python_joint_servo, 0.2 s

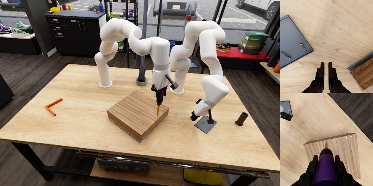R joints 63 32 -24 66 13 76 -2, 501 148 300, 10 10 -99, 69 -73 0, 36. L joints -21 5 4 137 24 47 -12, 451 396 81, -2 -32 -95, 40 -87 29, 8. Camera 1147 87 807, -78 -7 -63, -11 99 3
right.servo_j([1.097, 0.551, -0.416, 1.160, 0.221, 1.330, -0.040])
right.gripper.move(0.036)
left.servo_j([-0.366, 0.093, 0.061, 2.394, 0.423, 0.819, -0.208])
left.gripper.move(0.008)

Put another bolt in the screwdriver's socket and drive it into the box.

right.servo_j([1.096, 0.551, -0.416, 1.156, 0.222, 1.334, -0.040])
right.gripper.move(0.000)
left.servo_j([-0.327, 0.151, 0.024, 2.354, 0.211, 0.783, 0.178])
left.gripper.move(0.009)
